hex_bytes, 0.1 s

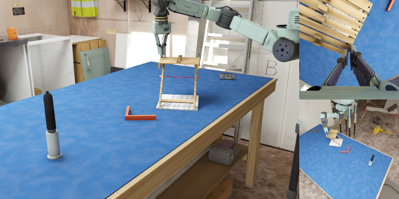R 57 293 1635, 1 100 2, -97 1 -25, 5. Base. Camera 529, 0 32 95, 100 1 0

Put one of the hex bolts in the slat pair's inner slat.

7FA800805800800800FFF800800800
